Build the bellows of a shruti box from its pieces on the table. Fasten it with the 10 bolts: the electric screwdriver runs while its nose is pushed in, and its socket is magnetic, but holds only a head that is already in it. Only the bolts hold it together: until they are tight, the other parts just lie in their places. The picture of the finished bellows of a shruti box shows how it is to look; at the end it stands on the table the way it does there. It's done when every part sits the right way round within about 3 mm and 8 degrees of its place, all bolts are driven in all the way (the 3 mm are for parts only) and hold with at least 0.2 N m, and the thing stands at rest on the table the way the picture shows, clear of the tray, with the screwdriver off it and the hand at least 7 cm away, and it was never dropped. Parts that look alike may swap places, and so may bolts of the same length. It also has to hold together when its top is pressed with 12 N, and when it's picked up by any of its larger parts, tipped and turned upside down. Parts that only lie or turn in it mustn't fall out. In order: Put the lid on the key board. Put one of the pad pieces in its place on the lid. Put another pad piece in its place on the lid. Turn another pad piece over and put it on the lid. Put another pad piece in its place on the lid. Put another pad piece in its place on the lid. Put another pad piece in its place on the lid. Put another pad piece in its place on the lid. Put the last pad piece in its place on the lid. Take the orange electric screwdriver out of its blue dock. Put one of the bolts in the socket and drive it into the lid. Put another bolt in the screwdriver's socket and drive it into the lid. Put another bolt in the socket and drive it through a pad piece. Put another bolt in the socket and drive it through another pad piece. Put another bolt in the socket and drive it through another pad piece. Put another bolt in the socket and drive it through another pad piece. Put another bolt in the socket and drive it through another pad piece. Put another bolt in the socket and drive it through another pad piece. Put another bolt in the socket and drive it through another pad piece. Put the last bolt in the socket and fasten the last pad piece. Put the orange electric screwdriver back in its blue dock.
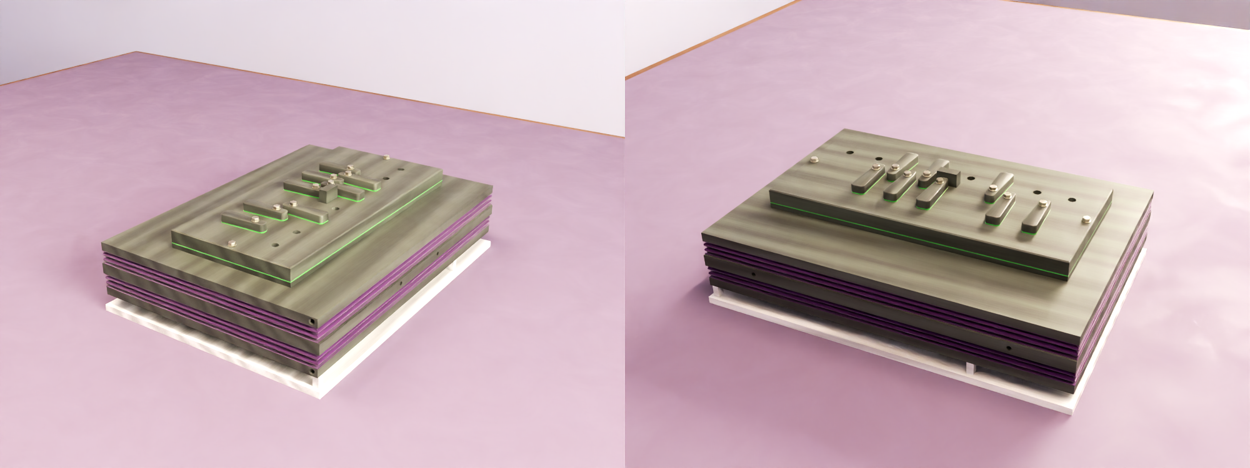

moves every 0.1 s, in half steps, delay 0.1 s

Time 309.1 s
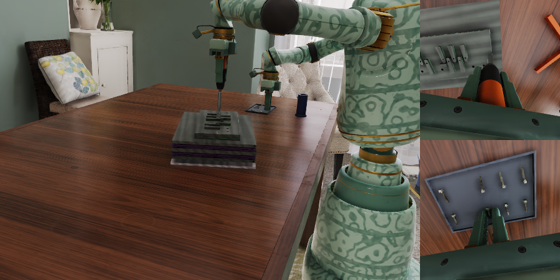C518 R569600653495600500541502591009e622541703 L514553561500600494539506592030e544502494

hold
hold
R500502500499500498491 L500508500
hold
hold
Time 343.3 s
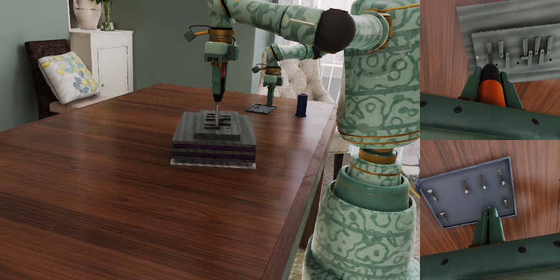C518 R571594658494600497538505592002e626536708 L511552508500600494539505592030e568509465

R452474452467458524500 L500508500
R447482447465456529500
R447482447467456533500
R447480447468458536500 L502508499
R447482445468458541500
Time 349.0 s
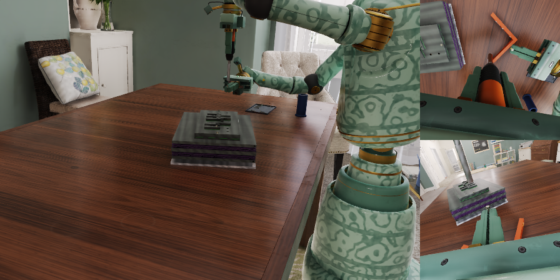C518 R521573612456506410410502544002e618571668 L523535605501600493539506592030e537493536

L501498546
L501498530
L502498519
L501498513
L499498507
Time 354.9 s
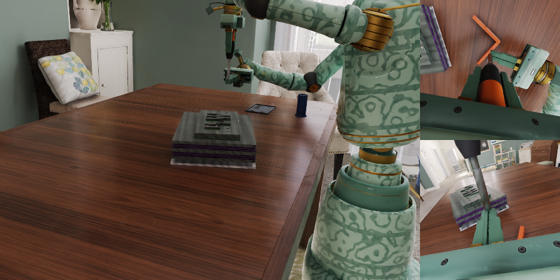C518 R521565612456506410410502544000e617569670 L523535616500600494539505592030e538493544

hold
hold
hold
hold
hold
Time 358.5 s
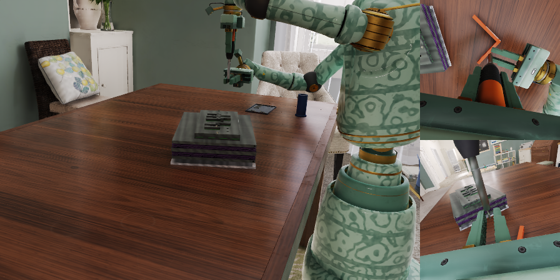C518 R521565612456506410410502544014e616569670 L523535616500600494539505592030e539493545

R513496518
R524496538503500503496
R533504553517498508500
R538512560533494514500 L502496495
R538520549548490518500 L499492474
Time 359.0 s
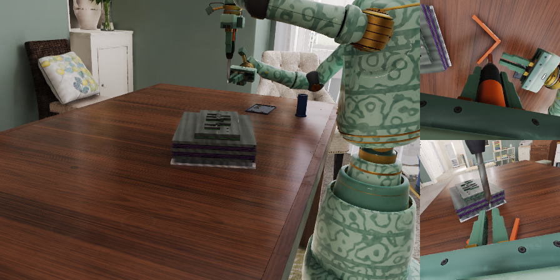C518 R527566623457515411410493543009e622568678 L523535615500600494539505592030e538493544

R533524538556486521500 L495488450
R533526533560482521500 L490484421
R535528533562478520500 L489486404
R536528536561474518500 L487492394e499506402
R536528536558472517500 L486500388
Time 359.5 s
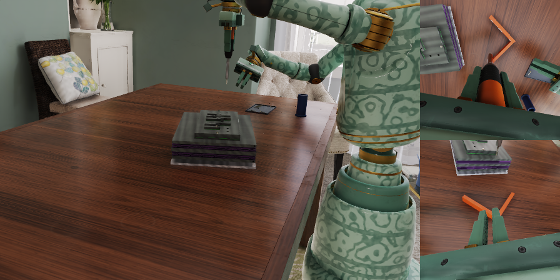C518 R536574634465553423410460514009e624561690 L520533595500600495539505592030e537493525

R537526538557468514500 L486504386
R537526538556464512500 L486506388
R536524536554462508500 L489504389
R536524536553460507500 L491504388
R537522538552458503500 L491500388e532520415
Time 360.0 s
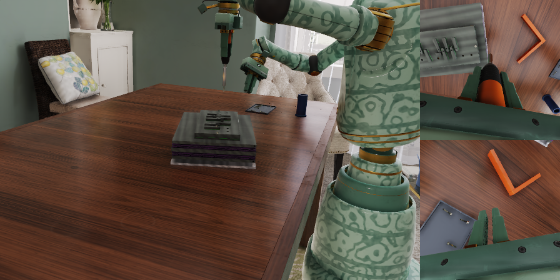C518 R544580644477580445417454468009e624554695 L517535569500600494539505592030e541495504

R537522543550456499500 L490500390
R537522543549454496500 L487500389
R536520541548454494500 L487500385
R535518534542458492500 L487504383
R528512529533462490500 L485508390
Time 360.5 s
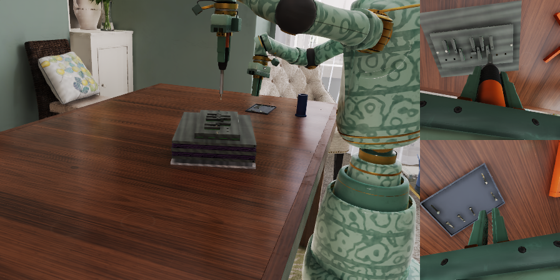C518 R554586656496598483442483420009e620546700 L513536537500600495539505592030e553501479

R520508524524472489500 L486514405
R513506518516480493500 L488518420
R509504511511488495500 L492524440
R508502507507492497500 L496524458
R504502505505494498500 L499520474
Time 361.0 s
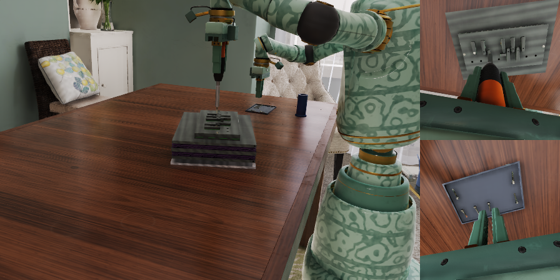C518 R557588660503600496456498410009e618543700 L510541519501600494539505592030e561505471

R503502503504496498500 L500512485
R503500501 L501506493
L500502496
hold
hold
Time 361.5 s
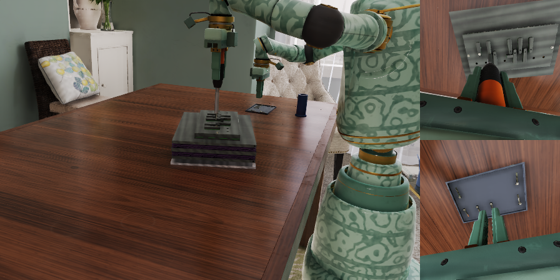C518 R557588661504600499458501409009e617543700 L510544516501600494539505592030e563507469

L502498499
hold
hold
hold
hold
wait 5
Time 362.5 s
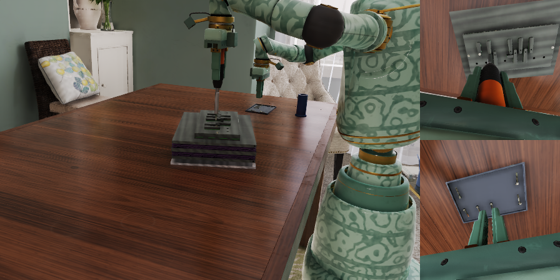C518 R557588661504600499458501409009e617543700 L510544516501600494539505592030e563507469

hold
hold
hold
hold
hold
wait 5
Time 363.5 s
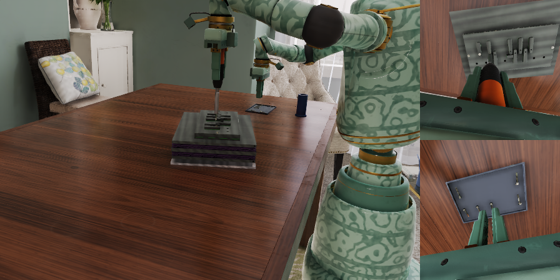C518 R557588661504600499458501409009e617543700 L510544516501600494539505592030e563507469

hold
hold
hold
hold
hold
hold
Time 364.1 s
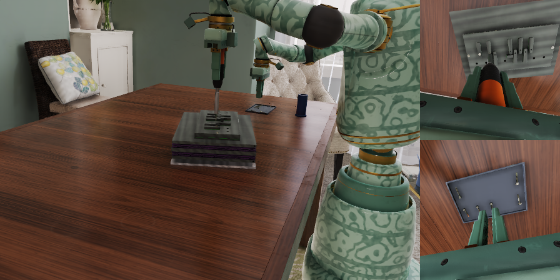C518 R557588661504600499458501409009e617543700 L510544516501600494539505592030e563507469

hold
hold
hold
hold
hold
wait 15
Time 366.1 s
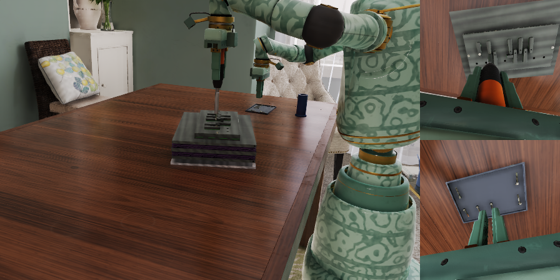C518 R557588661504600499458501409009e617543700 L510544516501600494539505592030e563507469

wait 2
R500502500
R495518502 L502500499
R489532505e504528485 L504502498
R487540506 L505502498
R488540503 L505500498
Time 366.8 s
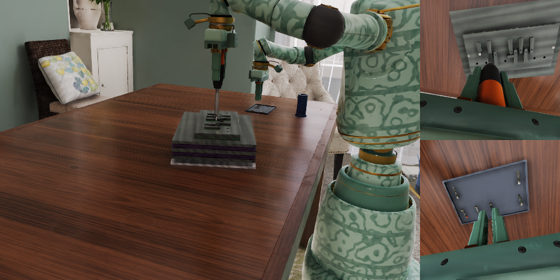C518 R556593661505600499458501409009e617547697 L510545516501600494539505592030e563507468

R492530501 L504502498
R496516502 L500502500
R500512500 L500502500
R502512499 L501502502
R500508500 L503502501
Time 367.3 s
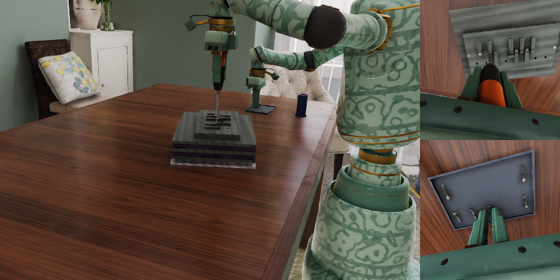C518 R554599662504600499458501409009e618550696 L511546515501600494539505592030e564507468

R500506500 L503502501
L503502501
L501502502
hold
hold
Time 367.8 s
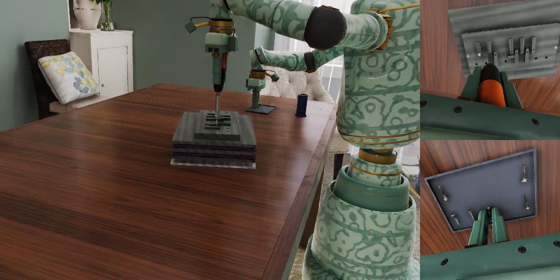C518 R554600662504600499458501409009e618551695 L511547516500600494539505592030e564507468

hold
hold
hold
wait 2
L502496499
L502492499
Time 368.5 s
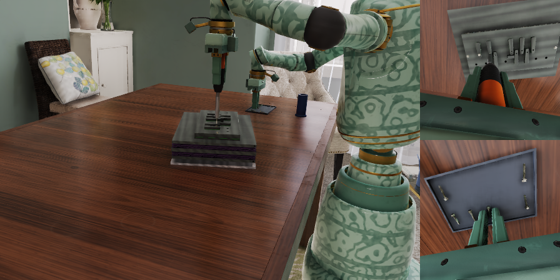C518 R554600662504600499458501409009e618551695 L511547516501600494539505592030e564507468

L502490499
L502492499
hold
L502500499
L502504499
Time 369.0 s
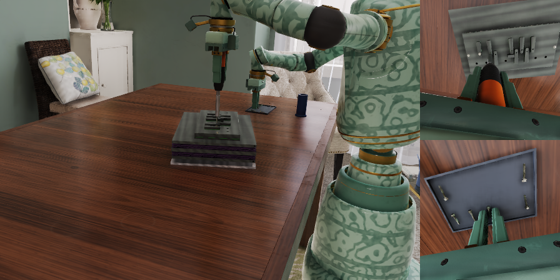C518 R554600662504600499458501409009e618551695 L511546515501600494539505592030e564507468

L500506500
L500504500
hold
hold
hold
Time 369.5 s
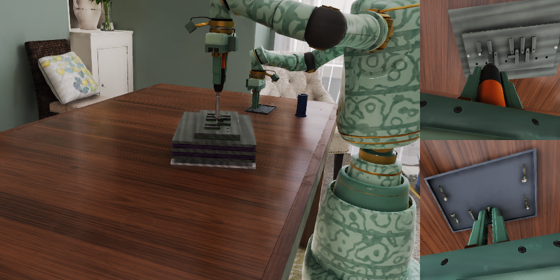C518 R554600662504600499458500409009e618551695 L511547515501600494539505592030e564507468

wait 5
L500500500
L500498500
L500494500
hold
hold
hold
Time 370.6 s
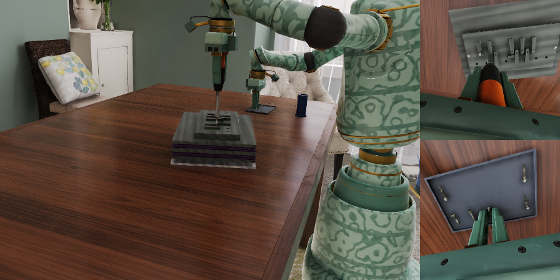C518 R554600662504600499458501409009e618551695 L511546515501600494539505592030e564507468

L500500500
L502504499
L502504499
hold
hold
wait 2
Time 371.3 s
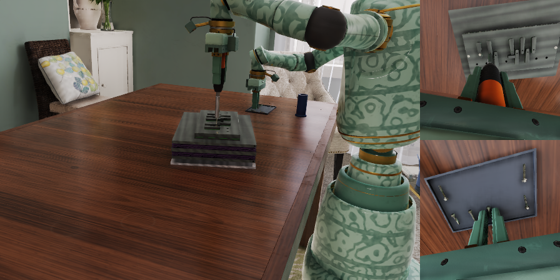C518 R554600662504600499458501409009e618551695 L511547515500600494539505592030e564507468

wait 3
L502500499
L502496499
L502494499
L501494502
hold
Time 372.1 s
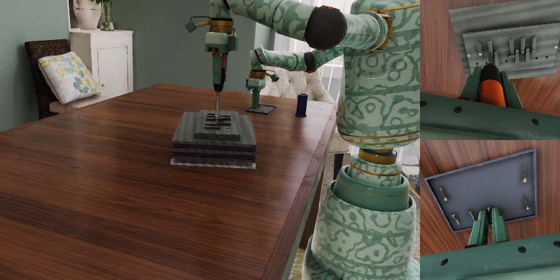C518 R554600662504600499458501409009e618551695 L511546515501600494539505592030e564507468

L501500502
L500502500
L500502500
L502500499
L502500499
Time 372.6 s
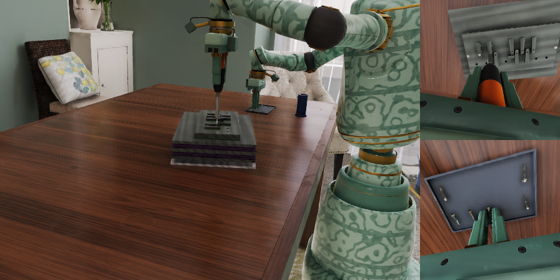C518 R554600662504600499458501409009e618551695 L511547515501600494539505592030e564507468

hold
hold
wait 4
L502494499
L502492499
L500492500
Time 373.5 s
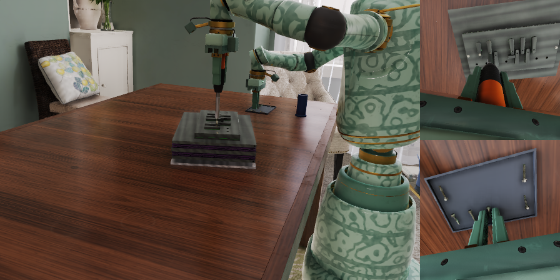C518 R554600662504600499458501409009e618551695 L511547515500600494539505592030e564507468

hold
L501500502
L502504499
L504504498
L502502499
